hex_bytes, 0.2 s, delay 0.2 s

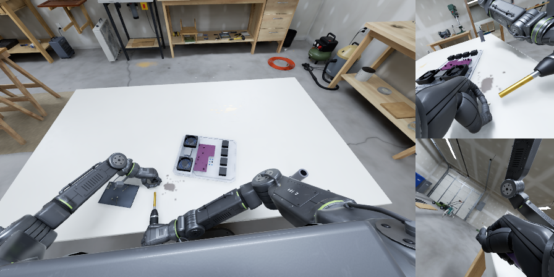R -225 664 -1, -62 74 -27, -76 -65 -6, 0, tips 30 55 85, 17 32 57, 5 30 59, -7 24 57, -18 23 57. L -242 686 222, 14 92 -37, -94 1 -35, 0, tips 15 -34 89, 16 -45 91, 6 -37 55, -9 -35 49, -18 -34 45. Base. Head -6 54. Camera 1453, 0 81 59, 100 0 0

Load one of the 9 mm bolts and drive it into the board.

7F17FC804800800800FFF8008008008008008008008008008008008008008008007FC80080F800800800FFF800800800800800800800800800800800800800800800800800800800800
